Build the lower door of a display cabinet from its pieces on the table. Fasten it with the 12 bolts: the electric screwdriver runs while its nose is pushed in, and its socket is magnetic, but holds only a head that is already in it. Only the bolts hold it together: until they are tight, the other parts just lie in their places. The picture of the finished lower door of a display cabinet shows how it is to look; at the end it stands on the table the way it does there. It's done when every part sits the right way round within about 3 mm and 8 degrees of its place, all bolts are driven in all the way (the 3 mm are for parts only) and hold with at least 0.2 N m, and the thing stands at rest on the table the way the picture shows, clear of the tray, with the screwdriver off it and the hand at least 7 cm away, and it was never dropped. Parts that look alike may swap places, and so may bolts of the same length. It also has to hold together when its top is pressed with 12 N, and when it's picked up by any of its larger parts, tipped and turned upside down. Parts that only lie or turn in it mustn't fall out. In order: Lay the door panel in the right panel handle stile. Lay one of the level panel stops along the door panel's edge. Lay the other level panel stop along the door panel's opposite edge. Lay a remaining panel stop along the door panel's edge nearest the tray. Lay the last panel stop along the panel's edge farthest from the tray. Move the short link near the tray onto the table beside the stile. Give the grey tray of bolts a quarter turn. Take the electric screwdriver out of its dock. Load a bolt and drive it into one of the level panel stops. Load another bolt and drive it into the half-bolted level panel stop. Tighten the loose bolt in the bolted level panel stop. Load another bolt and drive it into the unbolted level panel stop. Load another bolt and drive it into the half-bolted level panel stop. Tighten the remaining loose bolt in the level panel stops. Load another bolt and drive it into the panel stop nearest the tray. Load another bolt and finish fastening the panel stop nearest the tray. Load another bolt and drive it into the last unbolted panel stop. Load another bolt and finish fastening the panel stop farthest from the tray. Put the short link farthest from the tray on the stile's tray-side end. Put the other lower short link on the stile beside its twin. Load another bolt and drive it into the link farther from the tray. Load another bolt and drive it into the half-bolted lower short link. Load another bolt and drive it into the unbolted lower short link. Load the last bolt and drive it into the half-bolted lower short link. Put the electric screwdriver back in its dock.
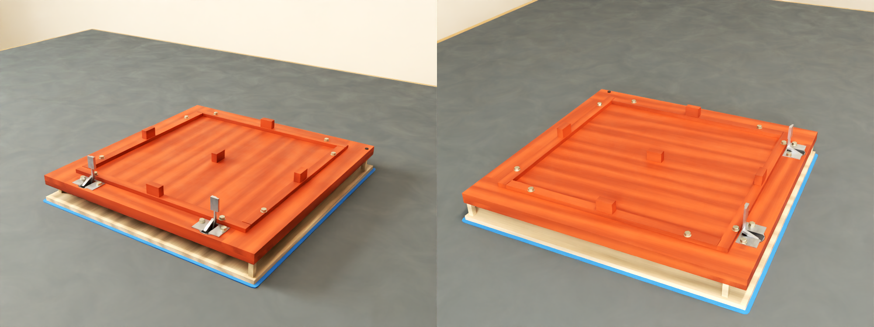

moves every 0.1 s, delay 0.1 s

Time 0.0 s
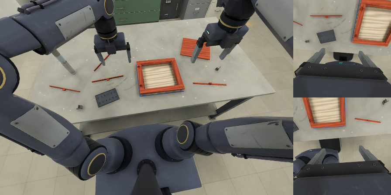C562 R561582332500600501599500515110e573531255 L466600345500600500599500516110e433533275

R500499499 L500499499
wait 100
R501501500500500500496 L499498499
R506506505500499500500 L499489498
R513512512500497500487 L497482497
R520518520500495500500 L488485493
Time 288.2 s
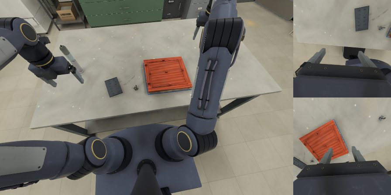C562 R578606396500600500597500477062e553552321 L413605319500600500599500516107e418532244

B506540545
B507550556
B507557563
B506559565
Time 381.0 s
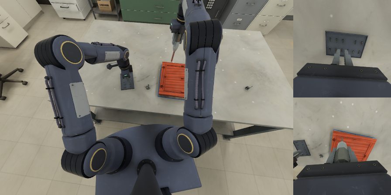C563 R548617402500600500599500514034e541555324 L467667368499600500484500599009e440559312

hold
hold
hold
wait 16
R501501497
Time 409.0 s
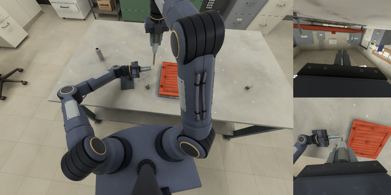C563 R513604382500600500599499514034e528541305 L509649382599500514486501599004e402628315

hold
hold
hold
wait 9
R505498499 L496500498500500501500
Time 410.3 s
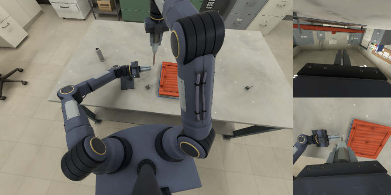C563 R513604382500600500599499514034e528541305 L509649382599500514486501599004e402628315

R514499501 L488500496500500503500
R526500503 L482502493499500509500
R537500505 L481506490496500520500
R544501506 L480509488495500528504e492434499
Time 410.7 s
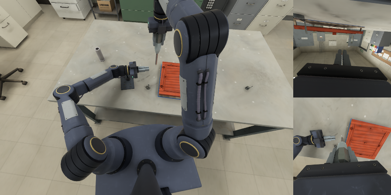C563 R521604384501600500599499514034e533541306 L503650380598511514486501599004e397617313

R547501507e516502508 L478510486494500531500
R548501507 L476511486494500532500
R547502507 L476511486494499532500
R549499508 L474507486494499533500
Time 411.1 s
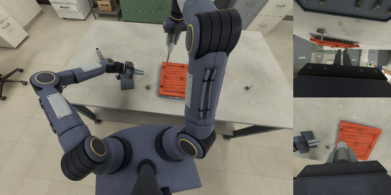C563 R541605387500600500599500514034e541541309 L493656374583555511484503599007e402585311

R547501507 L474508484494499532500
R547501508 L474507485495499532500
R547501508 L473506485495499533500
R546501507 L473505485494499532506
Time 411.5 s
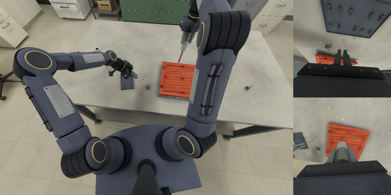C563 R562607391500600500599500514034e549545314 L481659368548587507481502598007e420561308

R547501507 L472505486494499532500
R547502507 L475506488496499529500
R544503506 L482508491497500521500
R535505505 L489513493498500513497
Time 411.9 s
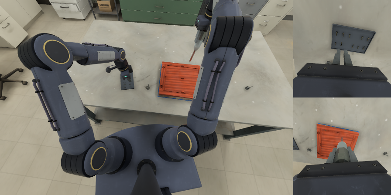C563 R585608395500600500599500514034e558552321 L469662363504600501478500598013e438554307

R522510503e508514511 L495517496
R511514500 L499515498
R503516499 L500507499
R500512498
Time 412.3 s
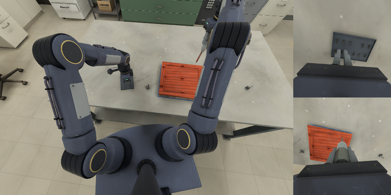C563 R592615396501600501599499514034e560555323 L468668362499600500478500598009e441556310

R499505498
hold
hold
hold
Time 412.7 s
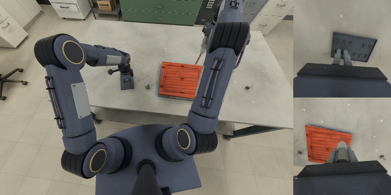C563 R592617396501600501599499514034e560555323 L468668362499600500478500598009e441556310

hold
hold
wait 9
R497502497
R496508496
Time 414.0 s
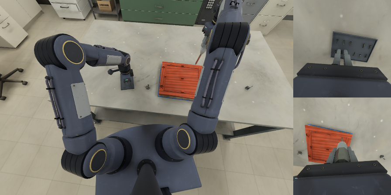C563 R591618396501600501599499514034e560555323 L468668362499600500478500598009e441556310

R496509496
R498508497
R499505498
R499503498
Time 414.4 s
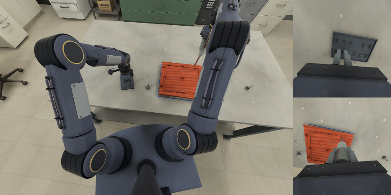C563 R591622395501600501599499514034e559554323 L468668362499600500478500598009e441556310

hold
R499500499
R499500499
hold
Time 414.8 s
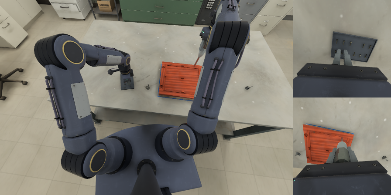C563 R591622395501600501599499514034e559555323 L468668362499600500478500598009e441556310

hold
hold
hold
hold
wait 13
